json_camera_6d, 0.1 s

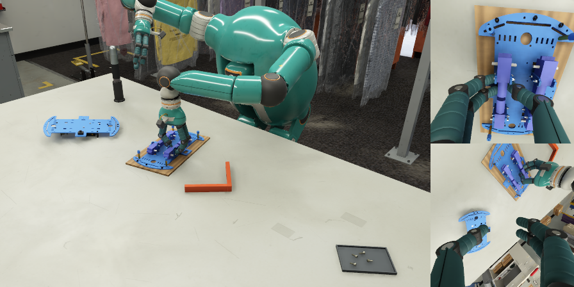R -267 -278 1361, -11 99 -11, 33 -6 -94, 47, tips 0 -33 145, 12 31 146, -12 32 146. L -131 14 1274, 2 88 48, -90 -19 39, 11, tips 0 14 146, 12 -17 146, -12 -12 146. Base. Camera 651, 0 -88 -48
{"right": {"position": [-0.267, -0.278, 1.361], "rotation": [0.937, 0.137, 0.321, 0.332, -0.065, -0.941], "gripper": 0.047, "thumb": [0.000, -0.033, 0.145], "index": [0.012, 0.031, 0.146], "middle": [-0.012, 0.032, 0.146]}, "left": {"position": [-0.131, 0.014, 1.274], "rotation": [-0.433, 0.438, -0.787, -0.901, -0.191, 0.389], "gripper": 0.011, "thumb": [0.000, 0.014, 0.146], "index": [0.012, -0.017, 0.146], "middle": [-0.012, -0.012, 0.146]}, "base": [0.000, 0.000, 0.000]}

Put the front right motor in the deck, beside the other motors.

{"right": {"position": [-0.275, -0.274, 1.361], "rotation": [0.939, 0.136, 0.317, 0.325, -0.047, -0.944], "gripper": 0.067, "thumb": [0.000, -0.046, 0.145], "index": [0.012, 0.044, 0.146], "middle": [-0.012, 0.045, 0.146]}, "left": {"position": [-0.132, 0.014, 1.274], "rotation": [-0.433, 0.438, -0.787, -0.901, -0.191, 0.390], "gripper": 0.000, "thumb": [0.000, 0.007, 0.144], "index": [0.012, -0.010, 0.144], "middle": [-0.012, -0.006, 0.144]}, "base": [0.000, 0.000, 0.000]}
